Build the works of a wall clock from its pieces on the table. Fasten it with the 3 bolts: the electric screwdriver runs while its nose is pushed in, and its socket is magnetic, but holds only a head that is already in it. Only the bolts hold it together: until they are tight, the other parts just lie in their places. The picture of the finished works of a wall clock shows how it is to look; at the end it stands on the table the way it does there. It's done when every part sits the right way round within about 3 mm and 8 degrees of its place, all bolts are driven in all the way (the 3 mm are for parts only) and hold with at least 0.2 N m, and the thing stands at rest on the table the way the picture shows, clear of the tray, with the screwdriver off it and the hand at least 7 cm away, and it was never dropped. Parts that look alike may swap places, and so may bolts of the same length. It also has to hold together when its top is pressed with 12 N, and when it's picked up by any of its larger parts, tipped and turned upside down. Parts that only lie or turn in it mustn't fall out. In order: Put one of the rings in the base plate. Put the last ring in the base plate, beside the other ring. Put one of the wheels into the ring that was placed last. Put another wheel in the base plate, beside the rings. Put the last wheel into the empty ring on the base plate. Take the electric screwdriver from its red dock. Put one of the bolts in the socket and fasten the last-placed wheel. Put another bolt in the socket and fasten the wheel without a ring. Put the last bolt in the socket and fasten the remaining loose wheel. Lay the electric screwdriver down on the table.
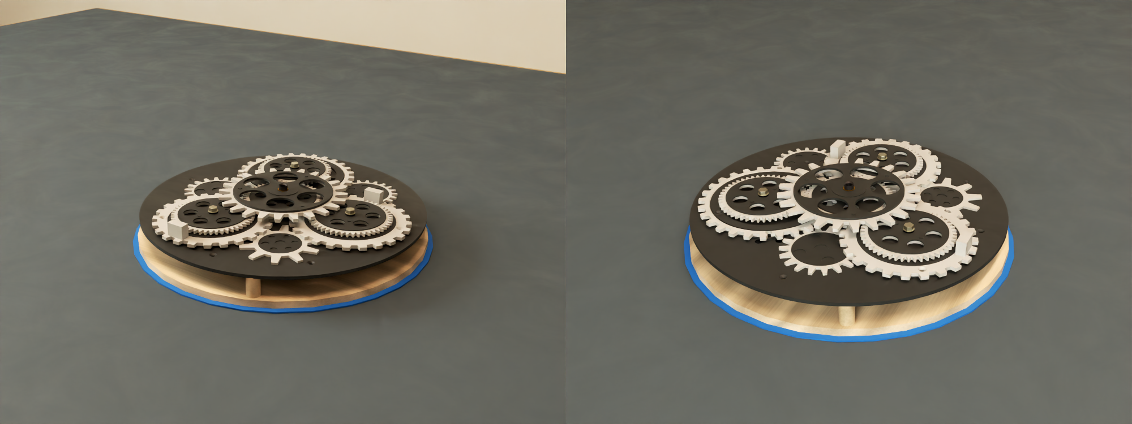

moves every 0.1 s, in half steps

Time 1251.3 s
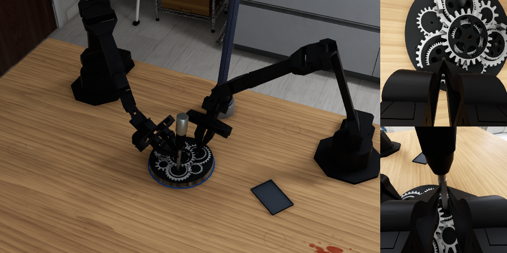C543 R491784521567549445439495421011 L511802541475594478410485540000

hold
hold
hold
hold
hold
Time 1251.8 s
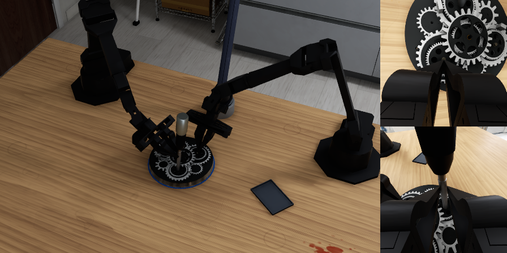C543 R491784521567549445439495421011 L511802541475594478410485540000

hold
hold
hold
hold
hold
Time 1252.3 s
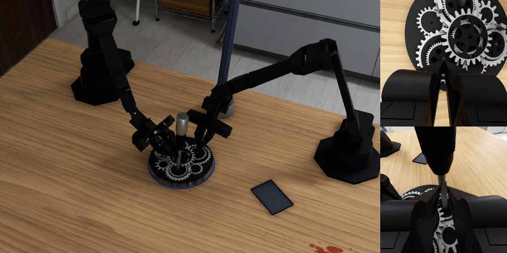C543 R491784521567549445439495421011 L511802541475594478410485540000

hold
hold
hold
hold
hold
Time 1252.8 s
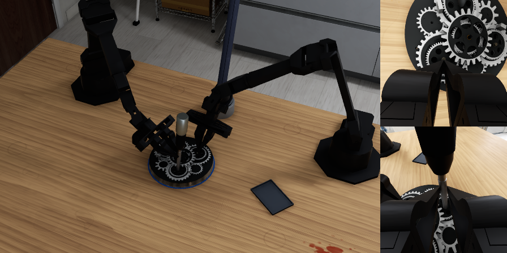C543 R491784521567549445439495421011 L511802541475594478410485540000

hold
hold
hold
hold
R502464496493500495540
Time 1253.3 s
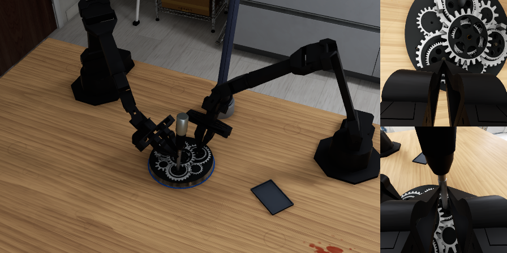C543 R491784521567549445439495421011 L511802541475594478410485540000

R503464498495500497540
R503464498493500498540
R502464499493500498540
R503464498492500496540
R504462499492500496540
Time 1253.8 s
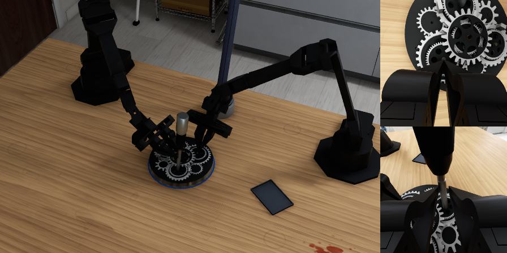C543 R491784521567549445439495421016 L511802541475594478410485540000

R505458496491500495540
R508452491488498492500
R514446486486496488500
R518444481482492481500
R518432478480490475500
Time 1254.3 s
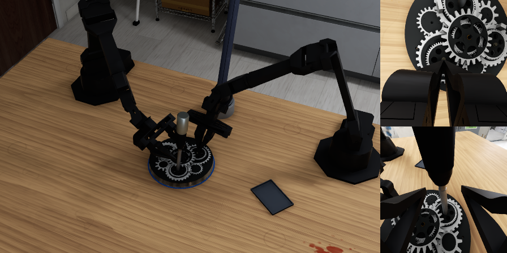C543 R493780520571543444441493420056 L511802541475594478410485540000

R518416481478488472500
R514402486476488470500
R508392491473488470500
R502390493473490470500
R499396496476492473500
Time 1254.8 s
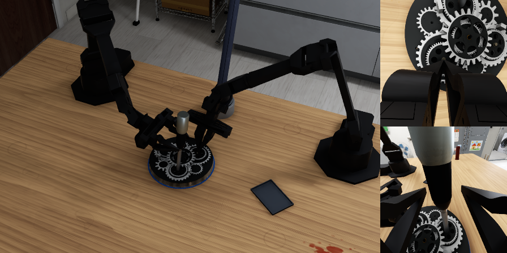C543 R495769519581524447446493416056 L511802541475594478410485540000

R498408497478494476500
R498420497
hold
R499440496488498492500
R500442497
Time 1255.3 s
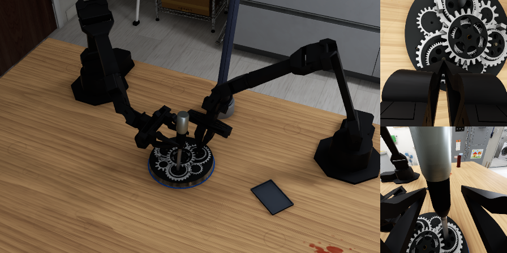C543 R495765518584517448448494415056 L511802541475594478410485540000

hold
hold
hold
hold
hold
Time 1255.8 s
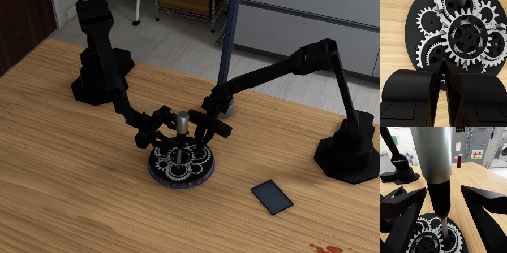C543 R495764518584516448448493415056 L511802541475594478410485540000

hold
hold
hold
hold
hold
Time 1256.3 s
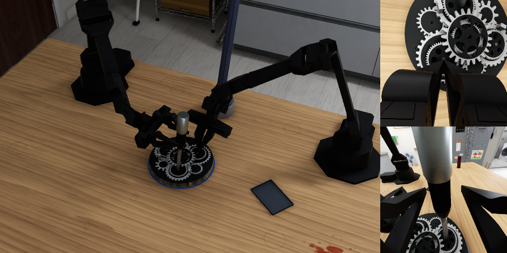C543 R495764518584516448448493415056 L511802541475594478410485540000

hold
hold
hold
hold
hold
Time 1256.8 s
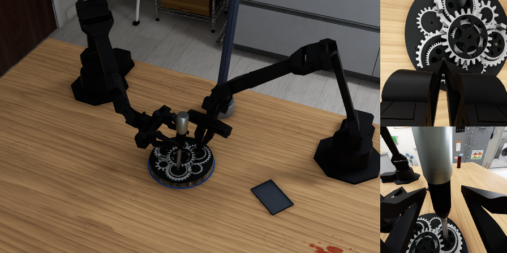C543 R495764518584516448448493415056 L511802541475594478410485540000

hold
hold
hold
hold
hold
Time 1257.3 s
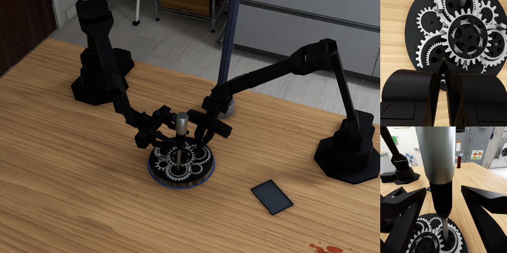C543 R495764518584516448448493415056 L511802541475594478410485540000

hold
hold
hold
hold
hold
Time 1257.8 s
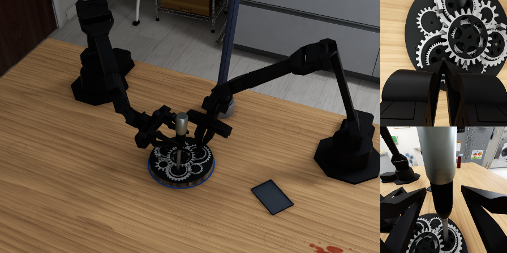C543 R495764518584516448448493415056 L511802541475594478410485540000

hold
hold
hold
hold
hold
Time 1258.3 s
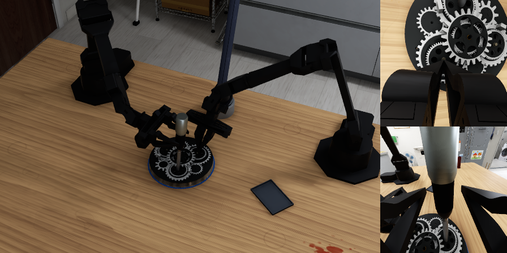C543 R495764518584516448448493415056 L511802541475594478410485540000

hold
hold
hold
hold
hold
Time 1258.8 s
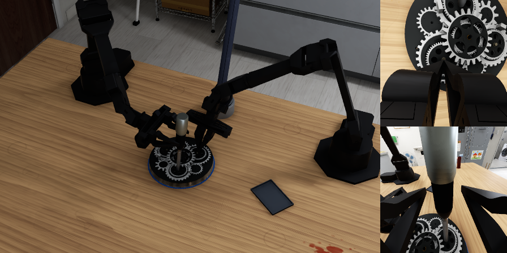C543 R495764518584516448448493415056 L511802541475594478410485540000

hold
hold
hold
hold
hold
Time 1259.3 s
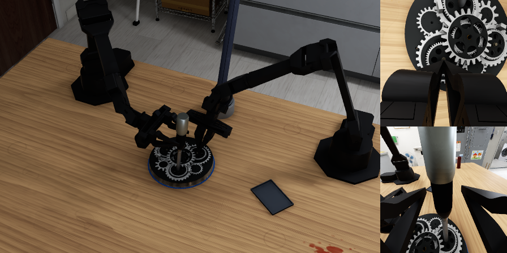C543 R495764518584516448448493415056 L511802541475594478410485540000

hold
hold
hold
hold
hold
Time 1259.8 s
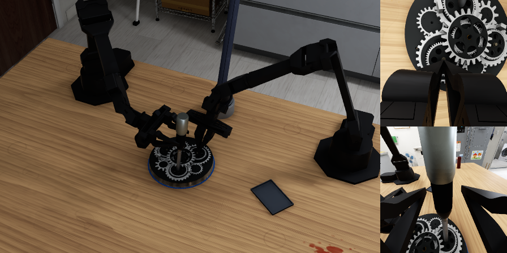C543 R495764518584516448448493415056 L511802541475594478410485540000

R501468502
R504490505491500495464
R506502508
R510510510
R511510507
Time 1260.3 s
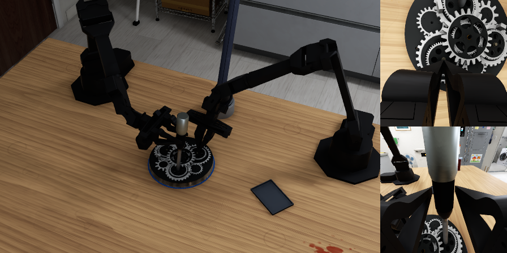C543 R495765519584513447448491415032 L511802541475594478410485540000

hold
hold
hold
hold
hold
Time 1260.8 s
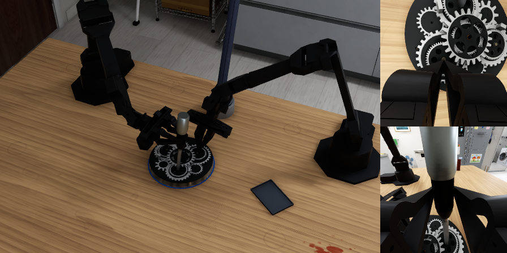C543 R495765519584512447447492415029 L511802541475594478410485540000

hold
hold
hold
hold
R505496503498498501490
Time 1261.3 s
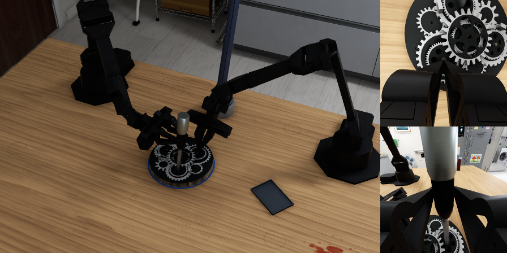C543 R495765519584512447447492415029 L511802541475594478410485540000

hold
hold
hold
hold
hold
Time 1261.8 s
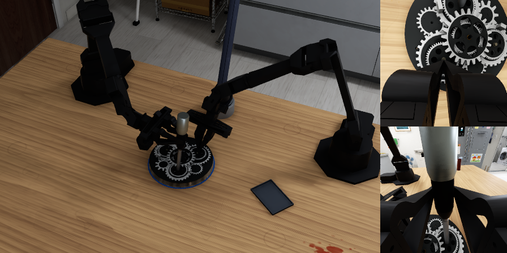C543 R495765519584513447448492415029 L511802541475594478410485540000

hold
hold
hold
hold
hold
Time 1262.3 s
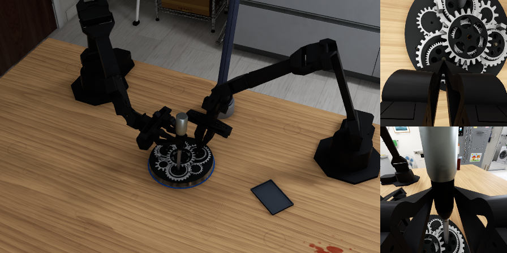C543 R495765518583513446447494416029 L511802541475594478410485540000

hold
hold
hold
R512496508
hold
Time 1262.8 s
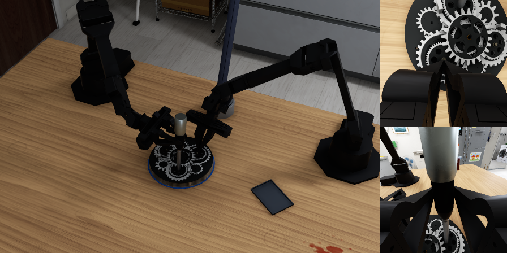C543 R494765518583512446446496416029 L511802541475594478410485540000

R512496508
hold
hold
hold
hold
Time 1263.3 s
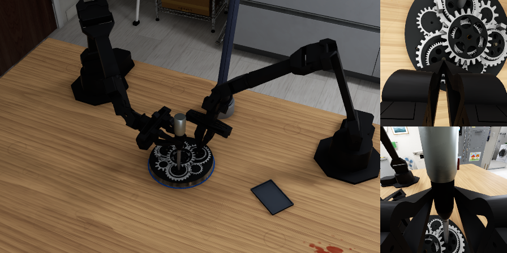C543 R494765518583512446446496416029 L511802541475594478410485540000

hold
R513496510489494506500
hold
hold
hold
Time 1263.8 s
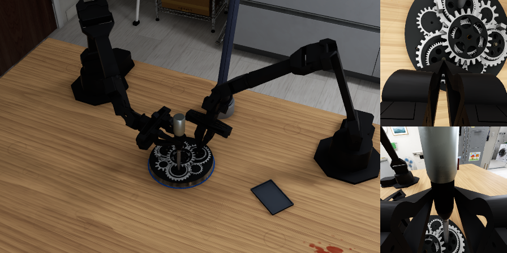C543 R494765518583512445445497416029 L511802541475594478410485540000

hold
hold
hold
hold
hold
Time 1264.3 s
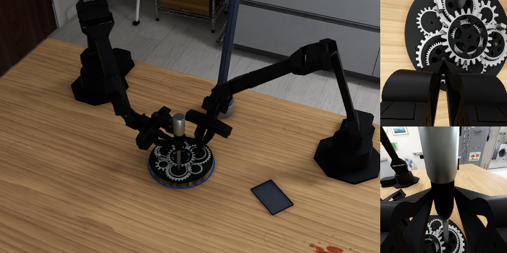C543 R494765518583512446445497416029 L511802541475594478410485540000

hold
hold
hold
hold
hold
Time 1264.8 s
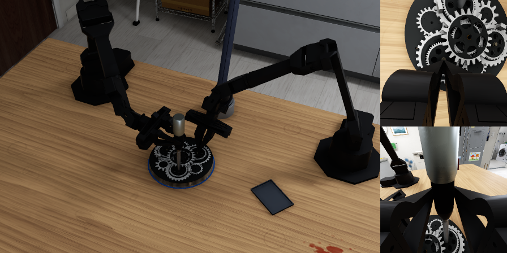C543 R494765518583512445445497416029 L511802541475594478410485540000

hold
hold
hold
hold
hold
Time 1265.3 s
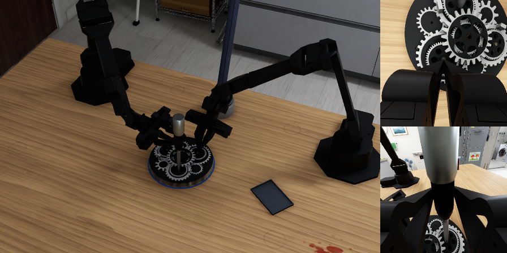C543 R494765517583512445445497416029 L511802541475594478410485540000

hold
hold
hold
hold
hold
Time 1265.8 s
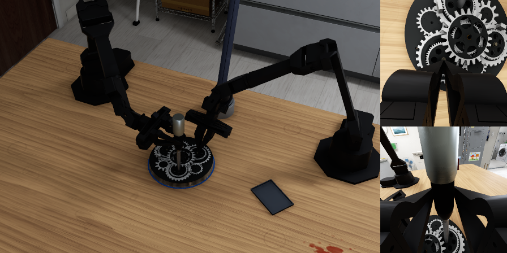C543 R494765517583512445445498416029 L511802541475594478410485540000

hold
hold
hold
R517492512
R517484512489492509500
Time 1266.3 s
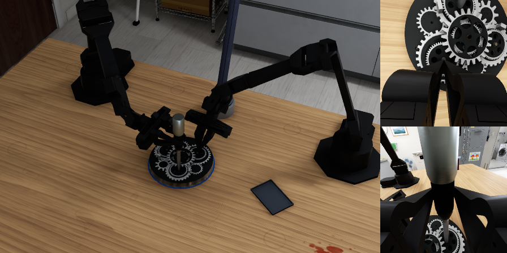C543 R494765517583512445445498416029 L511802541475594478410485540000

R518480513
R516478513485494507500
R515474516479496506500
R518468519474496506500
R519464523471494505500
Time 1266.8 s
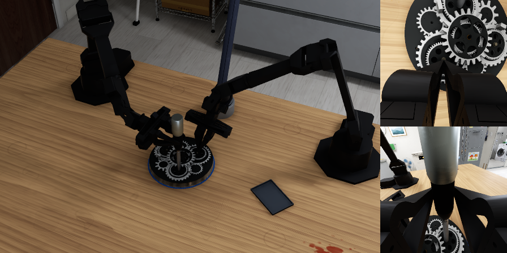C543 R493765517582511444444498417029 L511802541475594478410485540000

R520462528467492506500
R517466528
R516474526469492507500
R516478526471492505500
R514480524471492505500
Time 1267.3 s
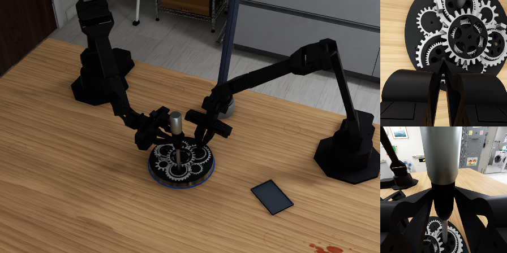C543 R492764519582507443443493418029 L511802541475594478410485540000

R514482524471492502500
R513484523473492501500
R510484522474492500500
R510484522477492500500
R509484521479492499500
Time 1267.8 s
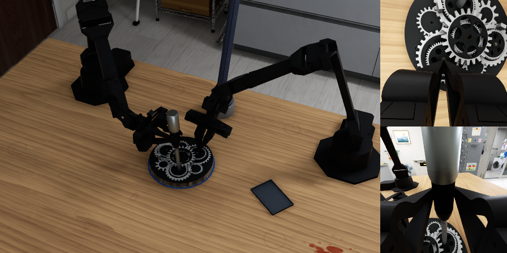C543 R491764520582501443443492418029 L511802541475594478410485540000

R509484521479492499500
R507484518482492497500
R507484518483494495500
R507484515486494496500
R506484511489494496500
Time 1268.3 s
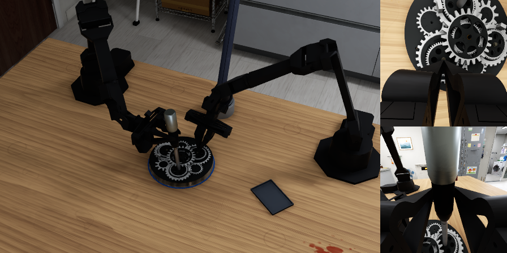C543 R490764520582495443443493418029 L511802541475594478410485540000

R505482506489494496500
R504478502489494496500
R504476499489494496500
R503476498492496496500
R502476496493496498500
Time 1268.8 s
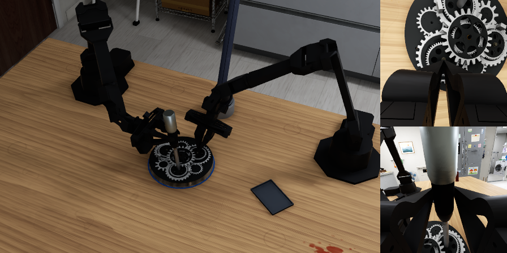C543 R489764520583493444444497417029 L511802541475594478410485540000

R501478494496498498500
R501478492496498498500
R498476488499498498500
R500472487499498498500
R500464487499498498500
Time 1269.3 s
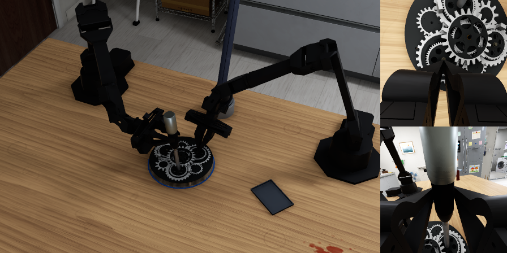C543 R489763519583494445445500416028 L511802541475594478410485540000

R500452490
R500438490496500498500
R501434492496500498500
R502432493496500501500
R505432493496500501500
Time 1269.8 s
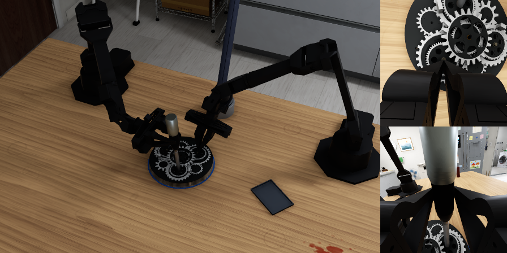C543 R490763517584500446446502416029 L511802541475594478410485540000

R506432495494500502500
R506432495493500501500
R507430497491500502500
R509432498491500502500
R510432500490500503500
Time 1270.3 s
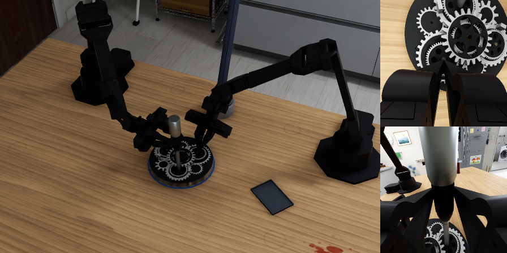C543 R492763516584506446446503416029 L511802541475594478410485540000

R510432503488500504500
R511432504485500504500
R511434504484500505500
R514434504481498505500
R513440507481498505500
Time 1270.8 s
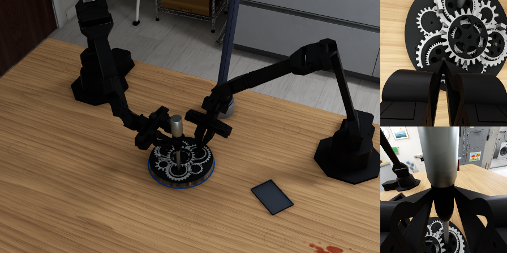C543 R493763516584511446446501416029 L511802541475594478410485540000

R513446513479498506500
R512448516478498507500
R514450517475498507500
R516448520475496507500
R516448523472494507500
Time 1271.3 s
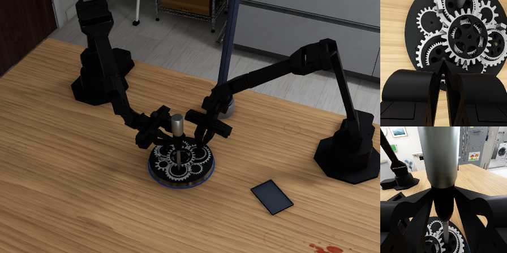C543 R493763517583512445445499417029 L511802541475594478410485540000

R519446523472494507500
hold
hold
hold
hold
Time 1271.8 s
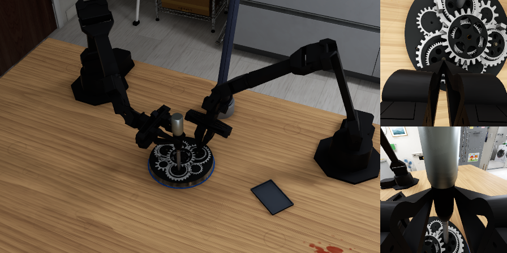C543 R493763517582511444444497417029 L511802541475594478410485540000

hold
R518446519
hold
hold
hold
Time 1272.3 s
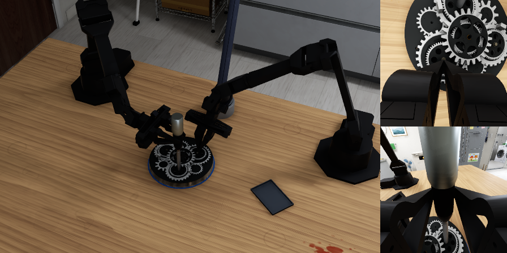C543 R493763517582511444444497417029 L511802541475594478410485540000

hold
hold
hold
hold
hold
